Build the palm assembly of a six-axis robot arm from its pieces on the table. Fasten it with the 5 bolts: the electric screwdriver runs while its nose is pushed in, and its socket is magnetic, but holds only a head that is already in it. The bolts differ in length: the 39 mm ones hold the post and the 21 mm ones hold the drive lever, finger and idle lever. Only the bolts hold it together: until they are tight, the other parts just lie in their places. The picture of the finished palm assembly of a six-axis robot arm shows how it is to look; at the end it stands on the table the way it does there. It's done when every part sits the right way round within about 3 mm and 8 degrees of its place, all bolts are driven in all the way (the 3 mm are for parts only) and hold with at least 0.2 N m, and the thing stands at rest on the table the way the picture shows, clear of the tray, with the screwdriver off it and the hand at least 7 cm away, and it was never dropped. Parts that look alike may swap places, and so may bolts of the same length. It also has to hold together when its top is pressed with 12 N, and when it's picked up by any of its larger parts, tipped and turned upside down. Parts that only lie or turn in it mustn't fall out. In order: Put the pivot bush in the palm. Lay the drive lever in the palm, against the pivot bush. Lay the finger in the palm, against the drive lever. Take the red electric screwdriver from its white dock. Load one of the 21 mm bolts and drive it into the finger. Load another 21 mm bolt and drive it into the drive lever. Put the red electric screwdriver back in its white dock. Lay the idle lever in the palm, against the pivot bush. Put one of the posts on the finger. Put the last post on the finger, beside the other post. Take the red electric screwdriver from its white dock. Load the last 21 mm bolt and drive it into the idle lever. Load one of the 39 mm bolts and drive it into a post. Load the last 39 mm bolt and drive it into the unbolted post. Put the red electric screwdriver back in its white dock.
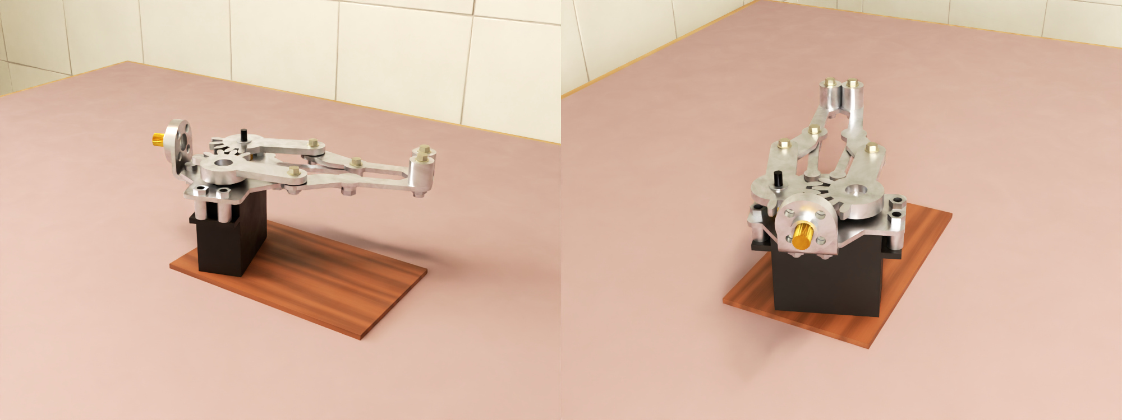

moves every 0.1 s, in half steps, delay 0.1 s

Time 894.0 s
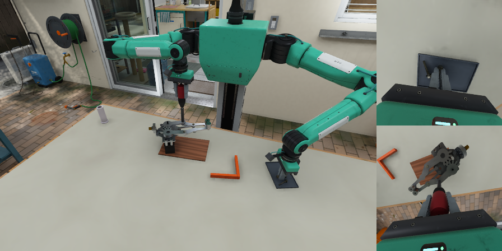C538 R488619461500600500407500537037e407573505 L599687393500600501500499600004e677593425

hold
hold
hold
hold
Re499528498
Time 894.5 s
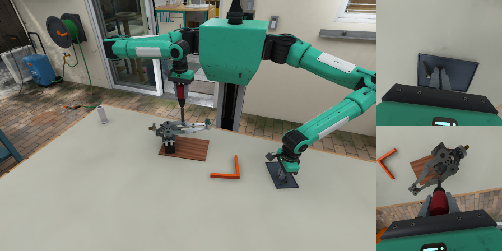C538 R488619461499600500407499537037e407573505 L599687393500600501500499600004e677593425

hold
hold
R499506503
hold
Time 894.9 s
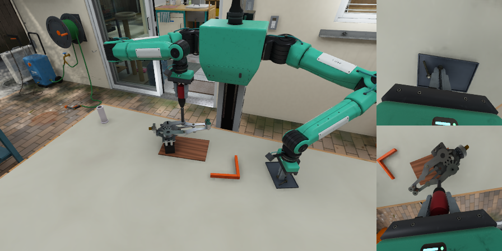C538 R488619461499600500407499537037e408576504 L599687393500600501500499600004e677593425

hold
hold
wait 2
L499494503
R502504504 L498488501
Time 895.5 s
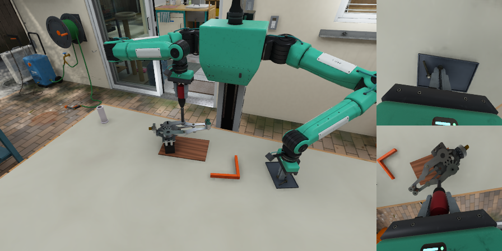C538 R488619461500600500407500537037e407576505 L599687393500600501500499600004e677593425

R502500504 L493480503501500502500
R501496502 L486472508503502507500
R501494502 L470466515505504515500
R501490502 L452462521507506521500
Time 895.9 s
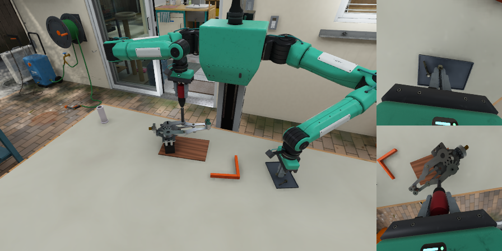C538 R488618461499600500407499537037e408575504 L597683393496600502501498600004e678592426

R501484502 L438460527509508526500
R501474502 L427460532513510534500
R503466501 L421462535514510537500e494502496
R505462498 L419462535512510538500
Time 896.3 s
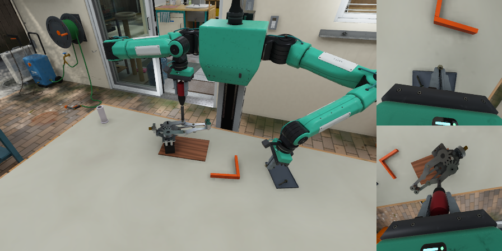C538 R489615461500600500407500537037e408574504 L583675399476596510508491599004e678592426

R510460489 L419462533512510538500
R517460479 L419462533511510541500
R527460466 L419460533511510541500
R538462457 L419460533511510539500
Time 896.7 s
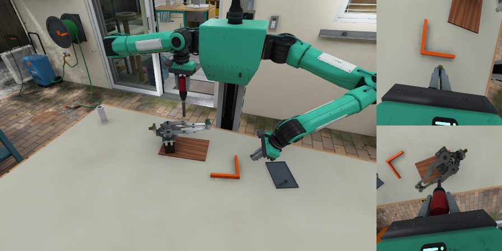C538 R491607457500600500407500537037e410570500 L565667406451585521519486597004e677594425

R544464450 L420460533509508540500e480524489
R547466442 L420458533510508542500
R550468439e549474442 L421458535507508541500
R550470439e550452450 L421458535507506541500
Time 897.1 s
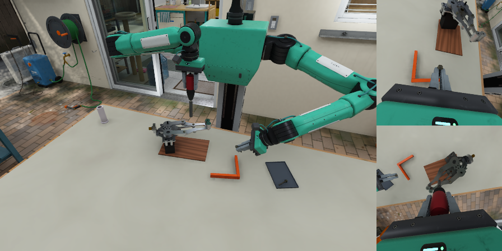C538 R501600445500600501407500537037e419565488 L548658412431566530529486595004e673599424

R548470440e549448457 L421458535507506541500
R544470441 L422458532507506541500
R538474448 L422458532507504541500
R532478458499500498500 L425458533507502541500
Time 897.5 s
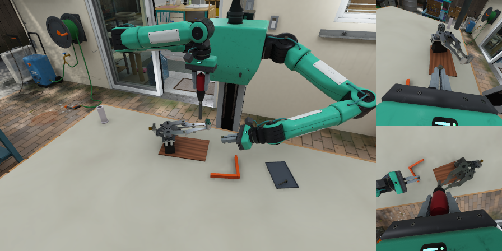C538 R511595432500600501407499537037e430556477 L532650419417541537536492593004e667609423

R524482470 L432460530506502539500
R516486482 L443464525504502533500
R509490492 L456472519502500525500
R504494498 L468480516503500516500
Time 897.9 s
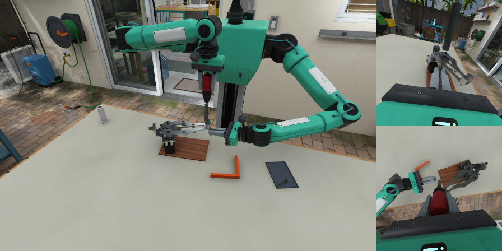C538 R516592426500600500407500537037e437555472 L518642424410517539540498592004e659624425

L482488510502500510500
hold
hold
hold
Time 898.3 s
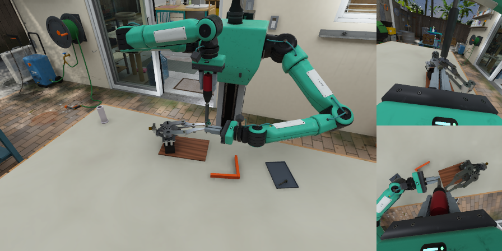C538 R516592425500600500407500537037e437554472 L515640426409511539539499592004e655629427

hold
L499498503
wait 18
R499500503
R499502503
R500508500
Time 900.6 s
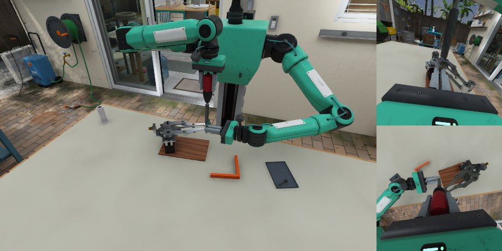C538 R516592425500600500407500537037e437555472 L515640426409511539539499592004e655629427

R500512500
R500516500
R499514503
R499510503
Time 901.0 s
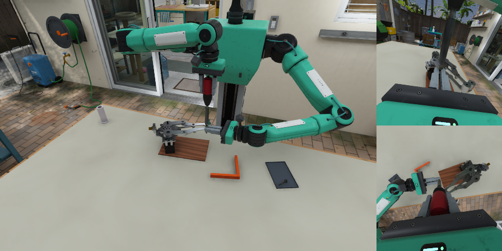C538 R516596425500600500407500537037e437556471 L515640426409511539539499592004e655629427

R499506503
hold
hold
R499496503
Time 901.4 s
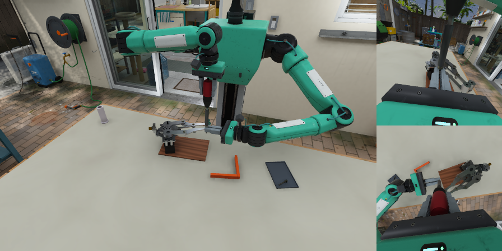C538 R516597425500600500407500537037e437558471 L515640426409511539539499592004e655629427

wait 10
R499498503
R500500504
R500502504
R501504502
R501504502
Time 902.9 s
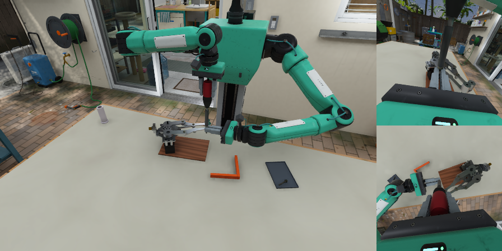C538 R516598425500600500407500537037e437558471 L515640426409511539539499592004e655629427

R499506503
R499506503
R499506503e499500503
hold
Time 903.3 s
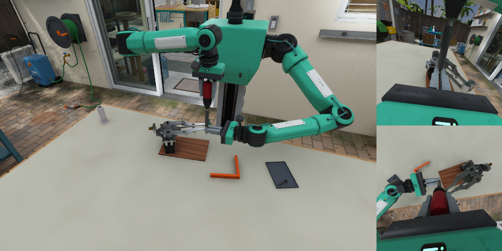C538 R516599424500600500407500537037e437559471 L515641426409511539539499592004e655629426

R500504504
hold
hold
R499500503
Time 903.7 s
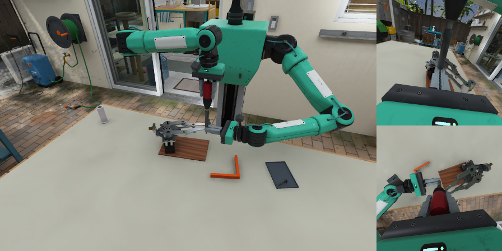C538 R516600425500600500407500537037e437558471 L515640426409511539540499592000e655629426

hold
hold
hold
hold
hold
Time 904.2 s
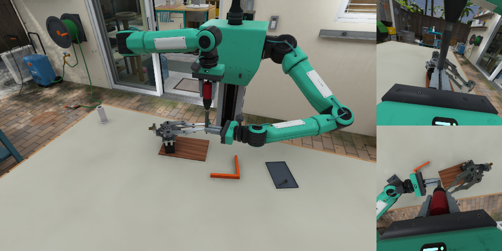C538 R516600425501600500407500537037e437558471 L515640426409511539539499592004e655629426

hold
hold
hold
hold
L499498503498500501516
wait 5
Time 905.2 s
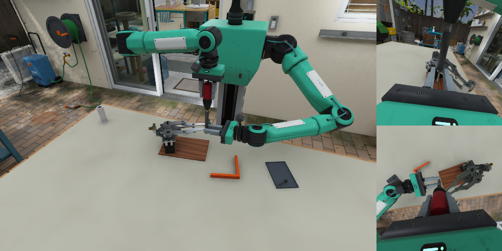C538 R516600425500600500407500537037e437558471 L515640426409511539539500592020e655630426

L503498501
L508498499
L517498495
L526498491495502498500
R501496506 L537502486488502497500
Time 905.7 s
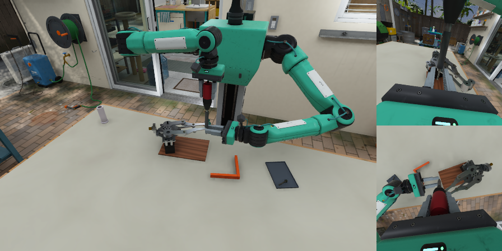C538 R516600425500600500407500537037e437558471 L517640425409511539539500592020e657629427

R500494511 L548510481476504495500e531468502
R502494519 L554520479466506493496
R504494529 L555526476458510488500
R506492539 L556532473451512487500
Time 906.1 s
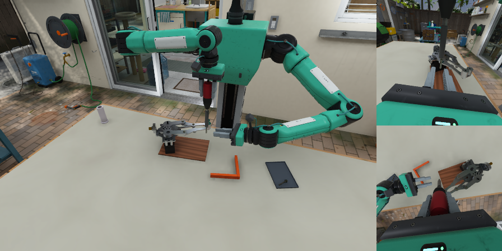C538 R516600426500600500407500537037e436558472 L526643420410520539542513590016e664623428

R507490547 L558534472448516486500
R510490557 L559534474448518486500
R510490563 L559534474450520485500
R510494563 L558532472450522485500
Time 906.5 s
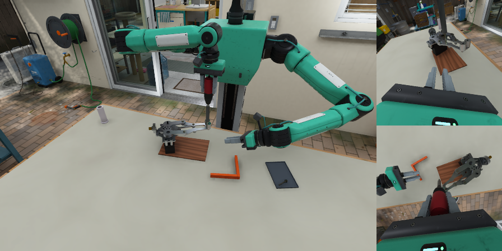C538 R518599435500600500407500537037e434557474 L539650414418543537554540575016e670615428

R509500555 L558532472452526484500
R507504545 L560534474453528483500
R506506534 L560534474455530483500e510474498
R505508526 L560534472457532482500
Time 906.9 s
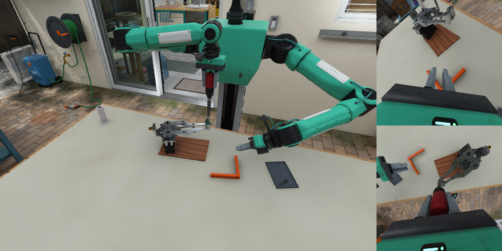C538 R520599447500600500407500537037e433556475 L552658408430564531570555546016e675610429

R503508516 L560532472459534481500
R500508509 L560532474461534480500
R498506505 L561530471463536479500
R500504504 L560532472464538478500
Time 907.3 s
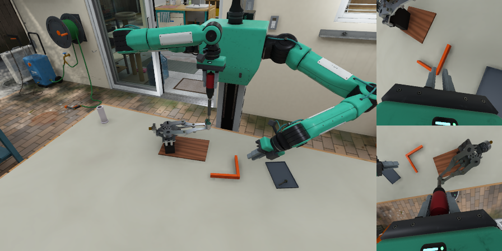C538 R521602450500600500407500537037e432557475 L565665401446581524584553510016e677605429

L561530471466540478500
L563528470467542475500
L561528471471542473500
L560528474475542474500
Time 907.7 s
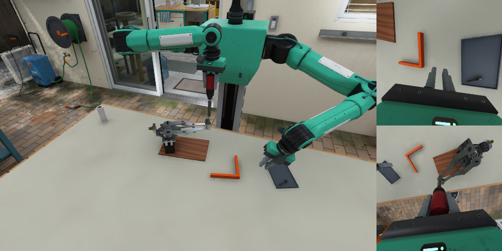C538 R521603450500600500407500537037e432558475 L578672395466593515589537472016e678603429

L560528474477544473500
L560526474480542474500e495490493
L553522477483536477500
L542516482487530480500
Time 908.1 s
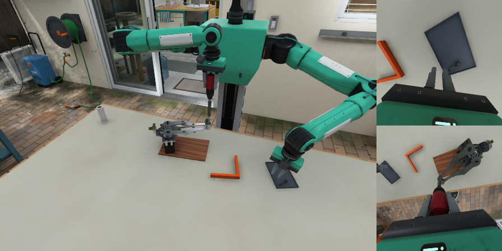C538 R521602450500600500407500537037e432558475 L591679388488599506579513440016e678601428

L529512487492522486500
L518506492496514491500
hold
hold
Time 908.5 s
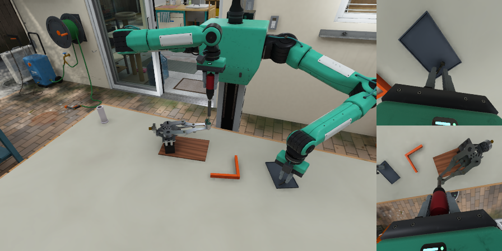C538 R521603450500600500407500537037e432558475 L598682385499600501568501427016e677601428

hold
hold
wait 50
L499500503497502499503
R498498505 L500502504497506499500
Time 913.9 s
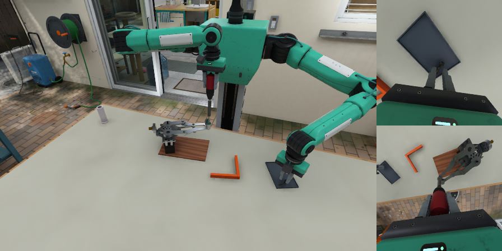C538 R521603450500600500407500537037e432558475 L599682385500600500568500427016e677601428

R498500505 L500508504500508500496
R499502503 L502512504500510500500
L502516504498510501500
R499498503 L500516504498508501500
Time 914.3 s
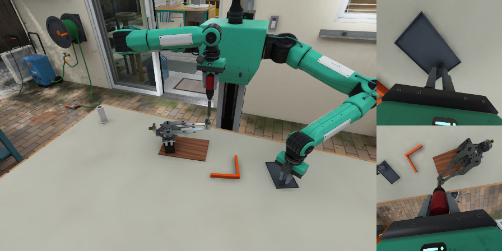C538 R521603450500600500407500537037e432558475 L599684385500600500564500423015e677601428

L499514503500506500500
L497508503
L499504503
L499500503
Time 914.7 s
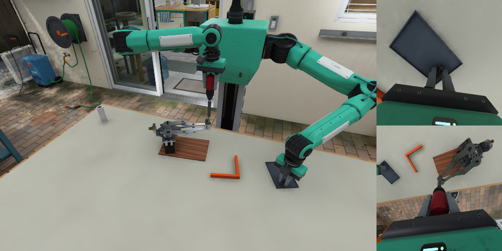C538 R521603450500600500407500537037e432558475 L599687385500600499560500420015e677602428

hold
L499498503500500500484
hold
hold
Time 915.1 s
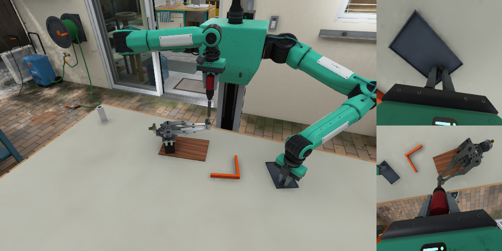C538 R521603450500600500407500537037e432558475 L599687385500600499560500420009e677603428

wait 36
R499498503
hold
R499498503
R497500503
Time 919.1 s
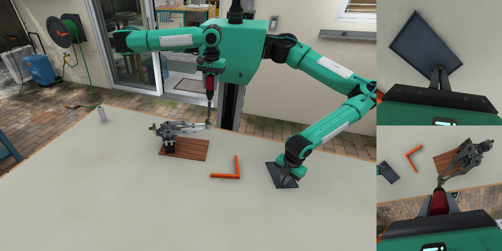C538 R521604450500600500407500537037e432558475 L599687385500600500560500420004e677603428

R498502505
R500502504
R499502503
hold
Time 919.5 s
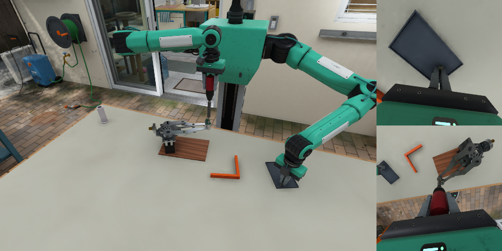C538 R521605450500600500407500537037e432559475 L599687385500600500560500420004e677603428

R499498503
R499498503
hold
hold
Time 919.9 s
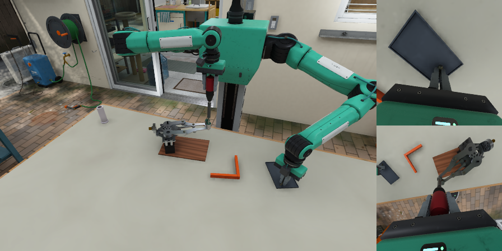C538 R521605450500600500407500537037e432559475 L599687385500600500560500420004e677603428

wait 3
R499500503
R500504504
R500508504
R499508503
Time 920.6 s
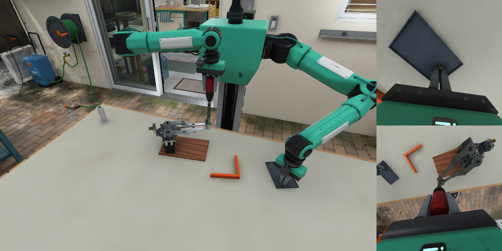C538 R521606450500600500407500537037e432560475 L599687385500600500560500420004e677603428

R499506503
R499506503
R499508503
R499508503
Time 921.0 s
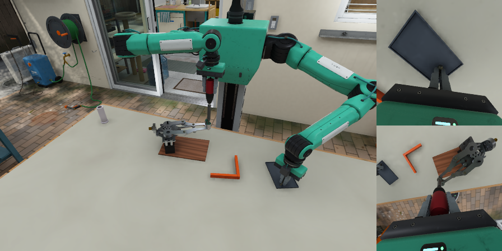C538 R521608450500600500407500537037e432561475 L599687385500600500560500420004e677603428

R500508504
R500508504
R499506503
R499506503
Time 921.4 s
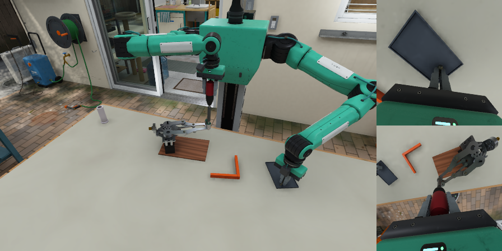C538 R521611450500600500407500537037e431563474 L599687385500600500560500420004e677603428

R499506503
R499506503
hold
R499502503
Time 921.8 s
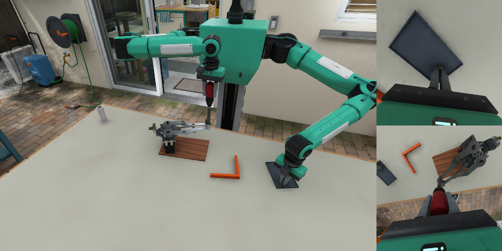C538 R521613450500600500407500537037e431564474 L599687385500600500560500420004e677603428

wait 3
R499502503
R499504503
R499506503
hold
hold
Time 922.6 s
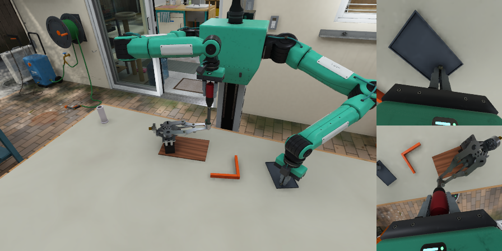C538 R521613450500600500407500537037e431564474 L599687385500600500560500420004e677603428

R499506503
hold
hold
R499506503
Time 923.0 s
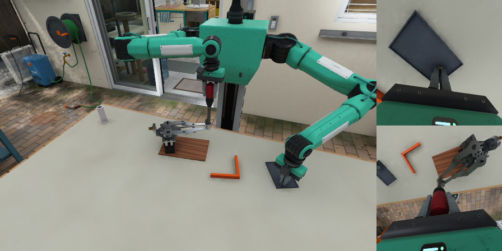C538 R521613450500600501407500537037e431564474 L599687385500600500560500420004e677603428

hold
hold
R499506503
hold
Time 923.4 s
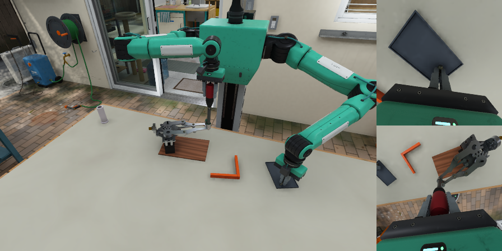C538 R521614450500600500407500537037e432564474 L599687385500600500560500420004e677603428

R499506503
hold
R499506503
hold
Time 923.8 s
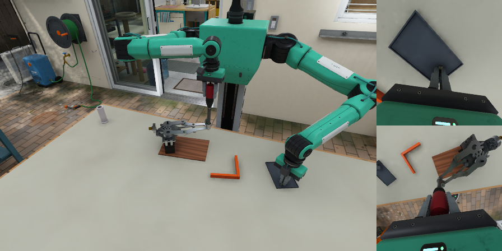C538 R521614450500600501407500537037e432564474 L599687385500600500560500420004e677603428

R499506503
hold
R499506503
hold
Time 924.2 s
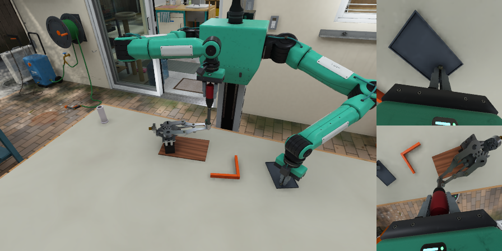C538 R521614450500600501407500537037e432565474 L599687385500600500560500420004e677603428

R499506503
hold
R499506503
hold
